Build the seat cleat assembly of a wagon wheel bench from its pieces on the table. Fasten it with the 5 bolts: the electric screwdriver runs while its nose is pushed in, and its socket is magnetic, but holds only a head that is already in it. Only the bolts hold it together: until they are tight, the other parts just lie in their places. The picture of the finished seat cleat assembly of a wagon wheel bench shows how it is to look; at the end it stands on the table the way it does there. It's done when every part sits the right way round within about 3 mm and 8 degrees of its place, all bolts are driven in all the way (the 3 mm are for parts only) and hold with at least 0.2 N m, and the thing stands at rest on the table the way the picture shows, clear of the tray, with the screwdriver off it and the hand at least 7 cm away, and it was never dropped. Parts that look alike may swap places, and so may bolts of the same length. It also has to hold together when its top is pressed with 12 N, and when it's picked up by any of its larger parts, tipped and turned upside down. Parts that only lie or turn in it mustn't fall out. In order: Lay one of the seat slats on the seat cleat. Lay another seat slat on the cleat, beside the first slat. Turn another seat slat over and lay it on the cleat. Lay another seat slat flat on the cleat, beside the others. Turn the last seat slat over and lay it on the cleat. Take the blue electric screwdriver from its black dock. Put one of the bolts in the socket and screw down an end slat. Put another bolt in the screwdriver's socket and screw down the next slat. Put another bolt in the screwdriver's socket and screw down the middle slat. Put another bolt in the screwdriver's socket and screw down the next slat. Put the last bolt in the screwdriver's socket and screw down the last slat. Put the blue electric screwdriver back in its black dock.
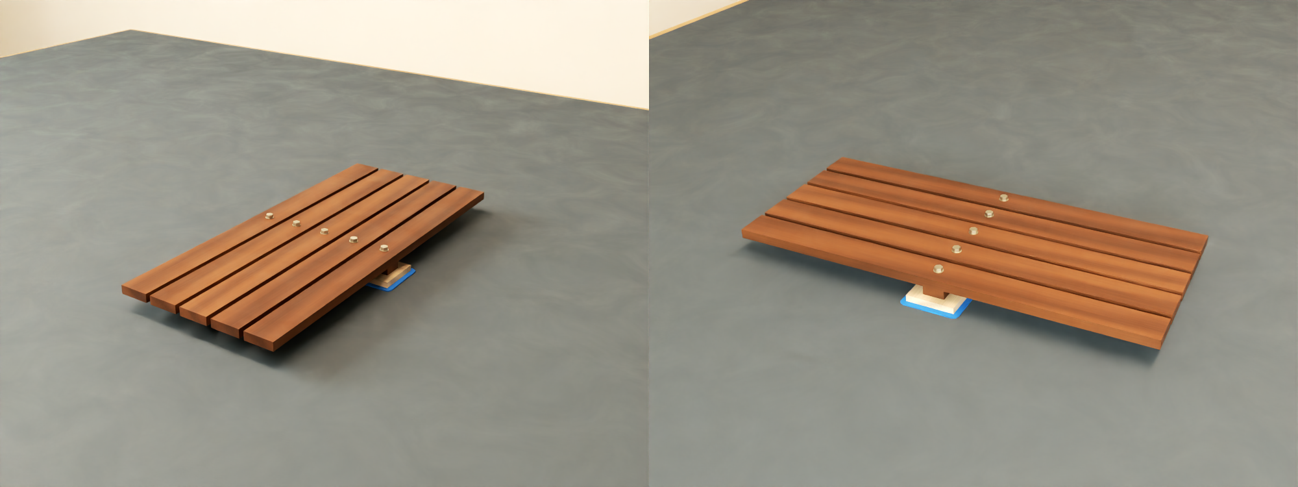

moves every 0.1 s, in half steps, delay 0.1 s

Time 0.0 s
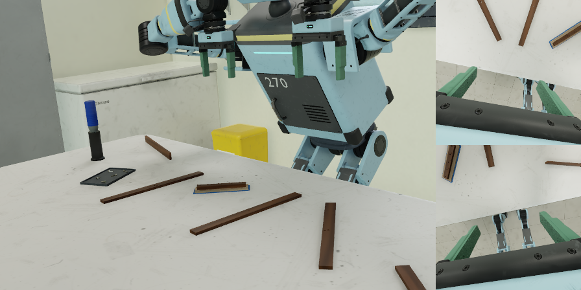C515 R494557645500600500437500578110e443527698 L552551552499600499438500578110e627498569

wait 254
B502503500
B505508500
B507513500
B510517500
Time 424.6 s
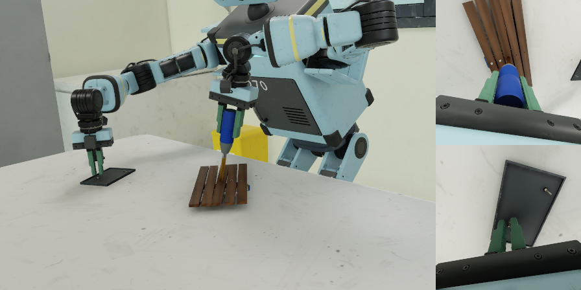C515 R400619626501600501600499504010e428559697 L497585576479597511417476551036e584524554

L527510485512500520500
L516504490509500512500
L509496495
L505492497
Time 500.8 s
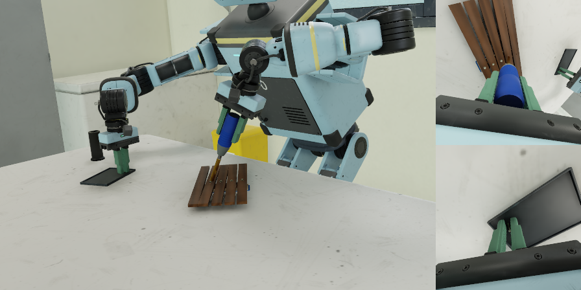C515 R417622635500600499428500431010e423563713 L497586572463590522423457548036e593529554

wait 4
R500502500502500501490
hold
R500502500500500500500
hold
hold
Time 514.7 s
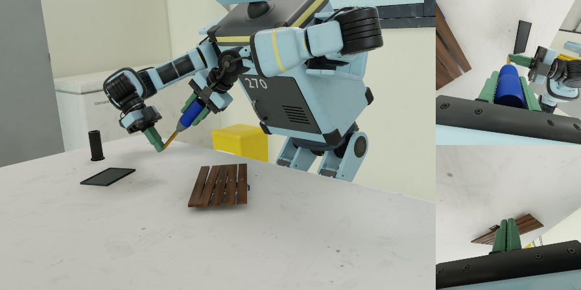C515 R449603619549582472552499586001e425568712 L472578606437568537442427536036e575527553

hold
hold
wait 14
R502500501500500500514
R502500501500500500511
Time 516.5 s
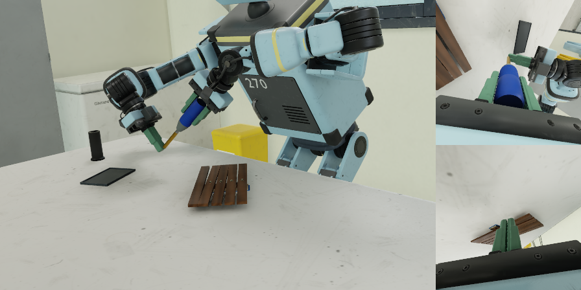C515 R449603619549582471552499586001e425568712 L472578606437568537442427536036e575527553

hold
hold
L500498500
hold
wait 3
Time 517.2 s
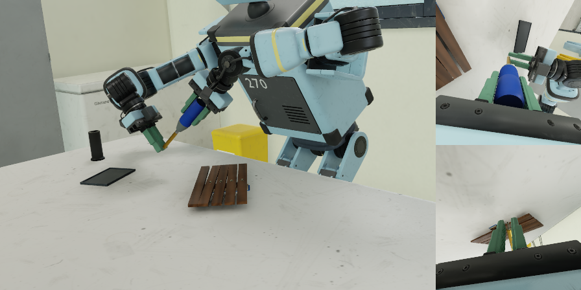C515 R450603619549582471552499586012e425568712 L472578606437568538442427536036e575527553

hold
hold
hold
hold
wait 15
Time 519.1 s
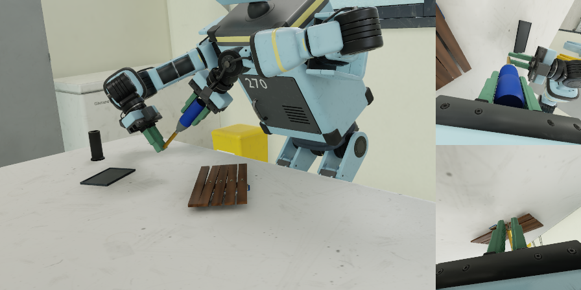C515 R450603619549582471552499586012e425568712 L472578606437568538442427536036e575527553

hold
hold
hold
hold
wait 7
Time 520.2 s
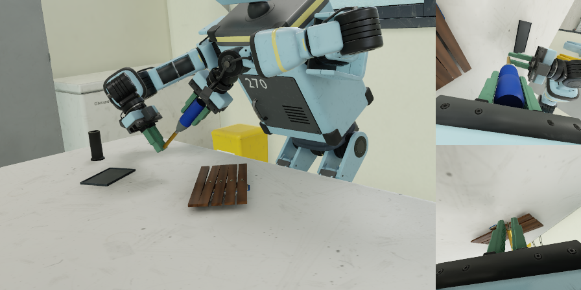C515 R450603619549582471552499586012e425568712 L472578606437568538442427536036e575527553

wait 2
R498498499 L501496498
R494494501 L505492497
R491490505 L512486491498500499500
R489486507 L516482482495500491500
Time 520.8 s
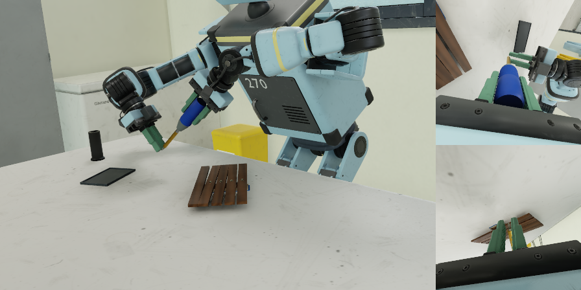C515 R449602619549582472552499586012e425568712 L473577605437569537442427536036e576527553

R491482505 L515480471489500481500
R492484504 L512482459482500471500
R495488503 L508488451476500463500
L505492445472500455500e441448520
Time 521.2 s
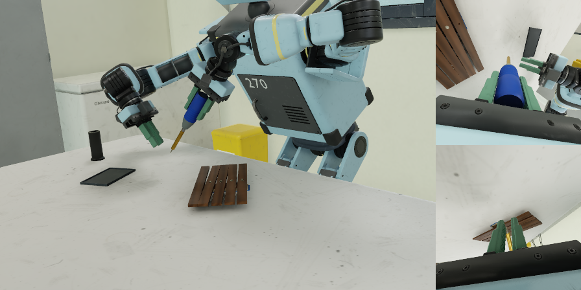C515 R447599620549582471552499586012e424566713 L476574598450581530431442543036e576523554

L502496443470500451500
L502498443470500451500
L504500447470500454500
L503502457476500463500e437470532
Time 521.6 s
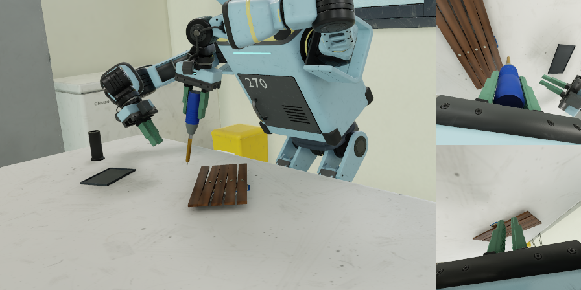C515 R447599621549582471552499586012e424565713 L476573586483598511417480552036e562513559

L502504471483500474500
L501506483490500487500
L502506491497500495500
R500500500 L501504496498500499500
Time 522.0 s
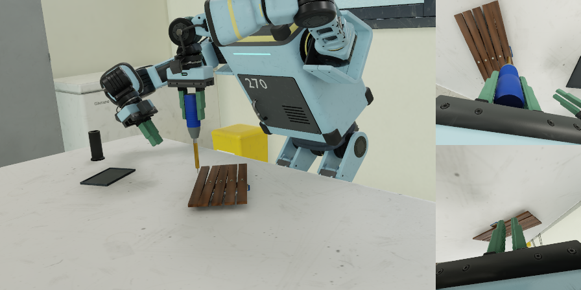C515 R447599621549582471552499586012e424566713 L477575581499600500415499553036e552509564

hold
hold
hold
hold
hold
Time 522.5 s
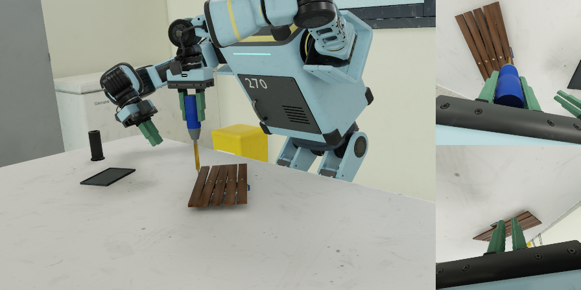C515 R447599621549582471552499586012e424566713 L477575581499600500415500553036e552509564

hold
hold
hold
hold
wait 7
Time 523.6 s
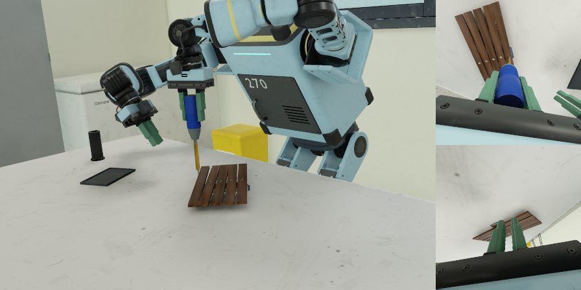C515 R447599621549582471552499586012e424566713 L477575581499600500415500553036e552509564

hold
hold
hold
hold
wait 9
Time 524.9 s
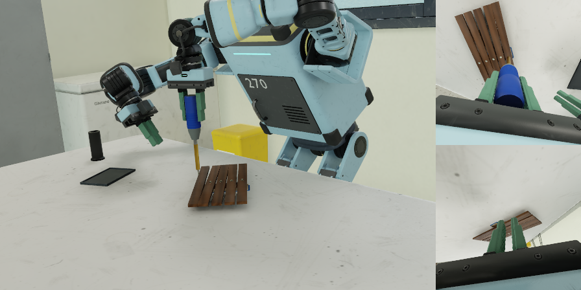C515 R447599621549582471552499586012e424566713 L477575581499600500415500553036e552509564

hold
hold
hold
hold
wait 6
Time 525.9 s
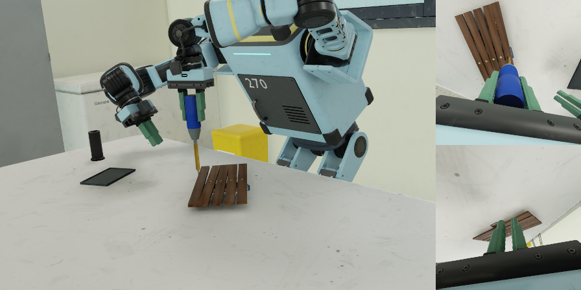C515 R447599621549582471552499586012e424566713 L477575581499600500415500553036e552509564

hold
hold
hold
hold
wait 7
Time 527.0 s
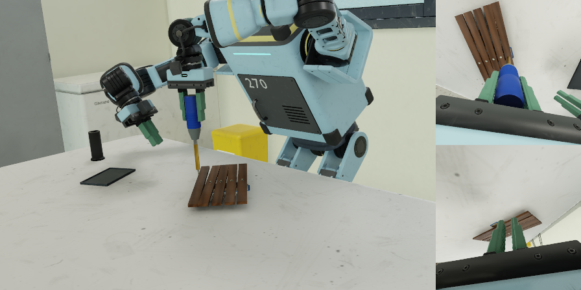C515 R447599621549582471552499586012e424566713 L477575581499600500415500553036e552509564

hold
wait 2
L500500500
L502504501
L502508501
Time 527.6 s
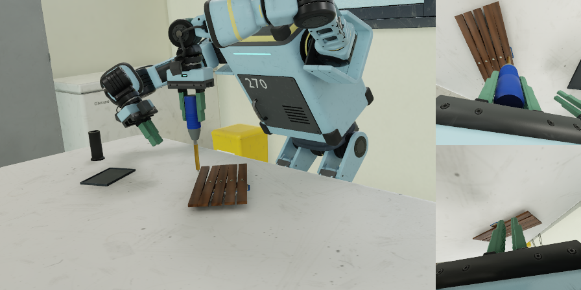C515 R447599621549582471552499586012e424566713 L477575581499600500415500553036e552509564

L501510498
L501510498
L500510500
L500510500
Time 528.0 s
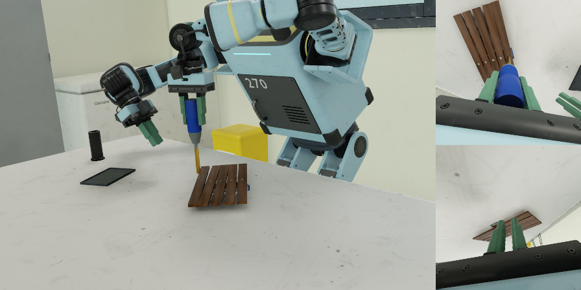C515 R447599621549582471552499586012e424566713 L477578580499600500415500553036e552511563

L500508500
L502506501
L502506501
L500506500
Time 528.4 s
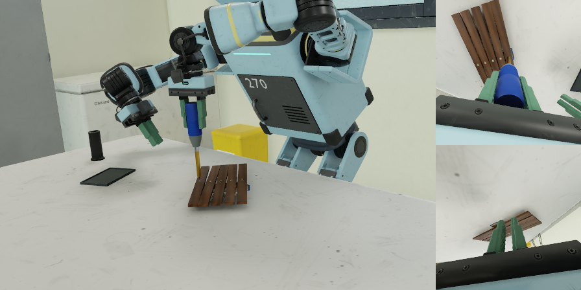C515 R447599621549582471552499586012e424566713 L477580581499600500415500553036e551512563

hold
L499502502
L499502502
L500502500
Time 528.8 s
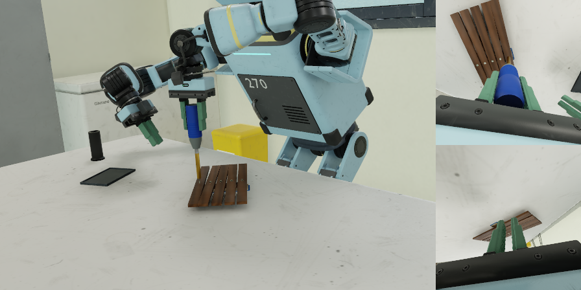C515 R447599621549582471552499586012e424566713 L477581581499600500415500553036e551512563

L500502500
L500504500
L500504500
L501502498
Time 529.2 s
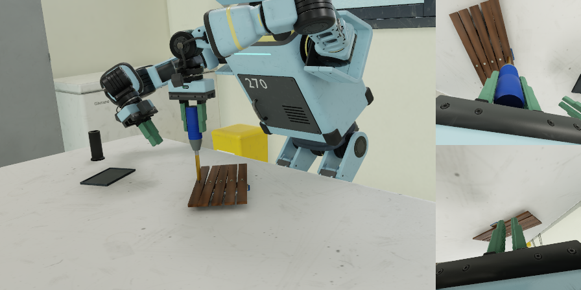C515 R447599621549582471552499586012e424566713 L477583581499600500415500553036e551513562

L500502500
L500502500
L500504500
L500504500
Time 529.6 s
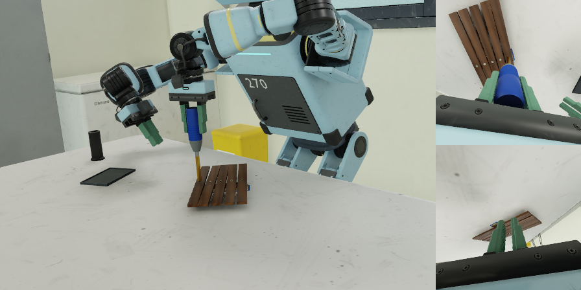C515 R447598621549582471552499586012e424566713 L477583581500600500415500553036e551513562

L500498500
hold
hold
hold
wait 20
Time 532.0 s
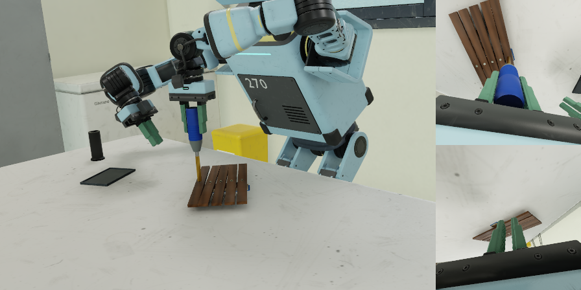C515 R447599621549582471552499586012e424566713 L477583581499600500415500553036e551513562

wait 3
L500504500
L500508500
L500512500
L500512500
hold
hold
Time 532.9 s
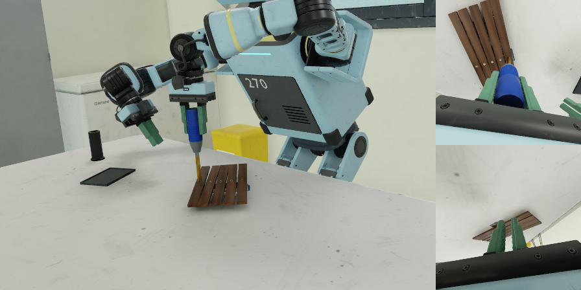C515 R447599621549582471552499586012e424566713 L477584581499600499415500553036e551514562

L500510500500500500500
hold
hold
hold
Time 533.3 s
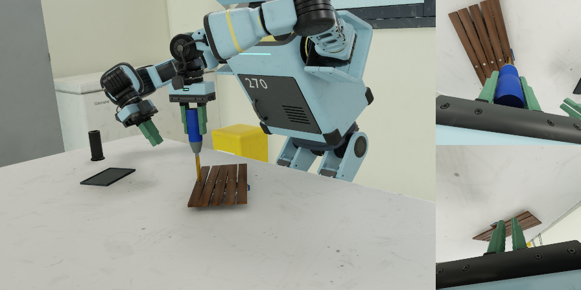C515 R447599621549582471552499586012e424566713 L477584581500600499415500553036e550514562

hold
hold
hold
L500510500
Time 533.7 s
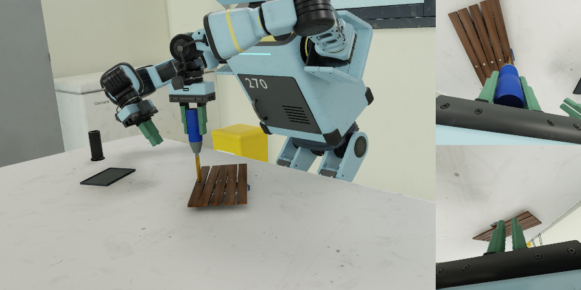C515 R447599621549582471552499586012e424566713 L477584581500600499415500553036e550514562

hold
hold
hold
L500510500
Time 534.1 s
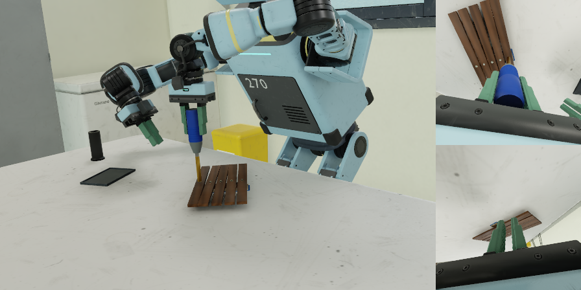C515 R447599621549582471552499586012e424566713 L477584581500600499415500553036e550514562

hold
hold
hold
hold
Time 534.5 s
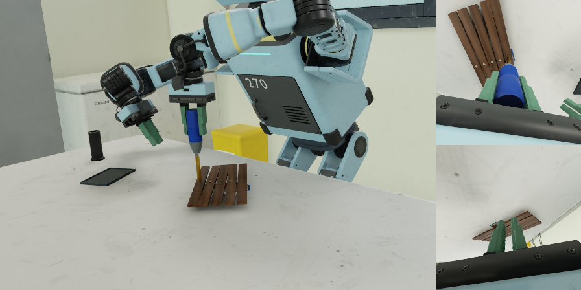C515 R447598621549582471552499586012e424566713 L477584581500600499415500553036e550514562

hold
hold
hold
hold
